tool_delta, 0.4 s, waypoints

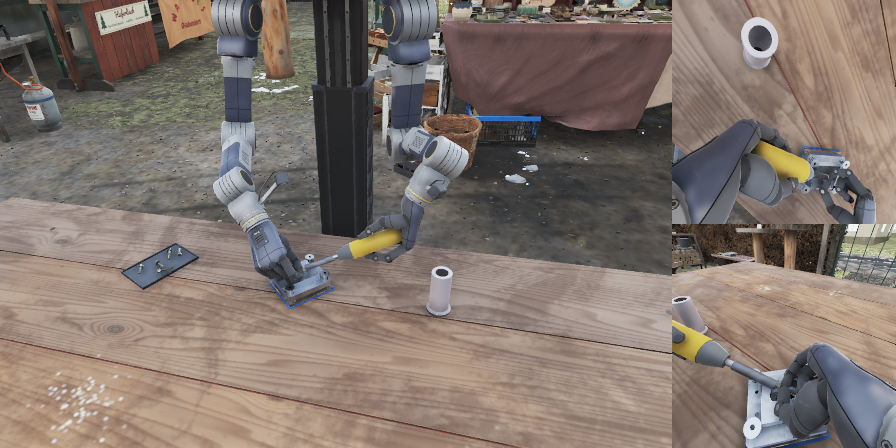R -97 626 791, 57 82 5, 8 0 -100, 0, tips 18 40 106, 19 53 107, 7 45 63, -10 43 56, -22 42 51. L 45 567 807, -93 35 -1, -35 -91 23, 23, tips 16 -27 124, 23 -66 125, 6 -65 122, -11 -43 56, -21 -42 51. Base. Camera 662, -2 54 84, 100 4 0

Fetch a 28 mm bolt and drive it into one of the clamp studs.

R500500502500500500501t501506497i501495497m500500501r500500500l500500500 L500501504500500500486t504473491i498513496m499515493r500500500l500500500 B500499500
